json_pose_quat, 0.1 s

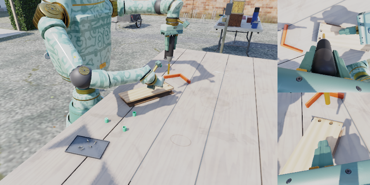R 473 62 80, 3 80 -59, 100 -3 2, 0. L 502 142 272, 0 0 -100, -57 -82 0, 36. Base. Camera 813 -886 577, -38 79 -48, 90 44 0
{"right": {"position": [0.473, 0.062, 0.080], "rotation": [0.308, -0.638, -0.624, -0.328], "gripper": 0.000}, "left": {"position": [0.502, 0.142, 0.272], "rotation": [0.001, 0.954, -0.300, -0.001], "gripper": 0.036}, "base": [0.000, 0.000, 0.000]}

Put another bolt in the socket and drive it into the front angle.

{"right": {"position": [0.464, 0.015, 0.080], "rotation": [0.279, -0.648, -0.642, -0.299]}, "left": {"position": [0.499, 0.129, 0.290], "rotation": [0.002, 0.954, -0.300, -0.001], "gripper": 0.026}}
